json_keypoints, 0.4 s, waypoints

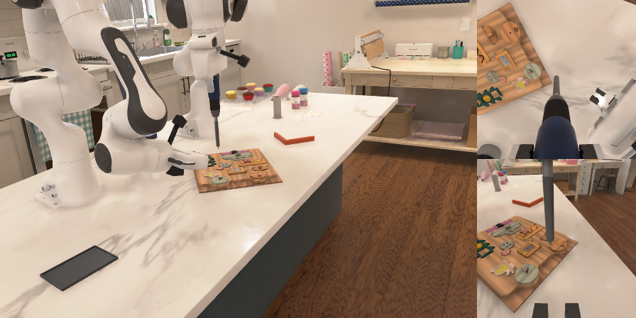R 474 -269 171, 21 94 -27, 98 -22 0, 13. L 488 -169 346, 2 0 -100, 28 -96 0, 34. Camera 1167 -1151 567, -50 80 -35, 86 51 -6
{"right": {"points": [448.2, -381.9, 203.1, 457.8, -265.5, 170.8, 489.8, -272.8, 170.8]}, "left": {"points": [486.6, -169.3, 465.7, 496.1, -195.3, 345.8, 480.7, -143.0, 345.6]}}

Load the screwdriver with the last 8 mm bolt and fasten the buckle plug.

{"right": {"points": [436.6, -432.4, 216.9, 445.8, -315.9, 184.9, 477.9, -323.1, 184.9]}, "left": {"points": [463.6, -87.0, 447.4, 468.8, -109.2, 327.5, 460.8, -65.3, 327.3]}}
